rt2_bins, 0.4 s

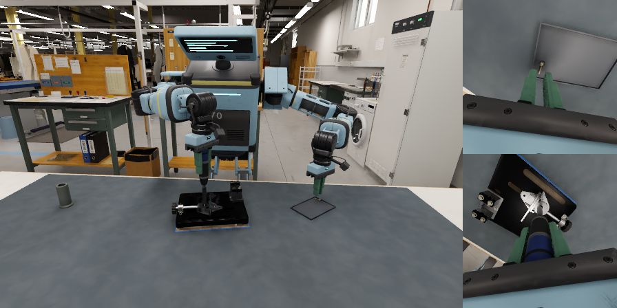R 582 -18 951, 0 0 -100, 86 -51 0, 31. L 424 408 802, 0 0 -100, 62 -79 0, 13. Base. Camera 1337 122 1271, -94 -6 -33, -7 100 1

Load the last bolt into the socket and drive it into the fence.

0 128 128 122 128 128 128 255 128 128 128 128 128 128 226 128 128 128
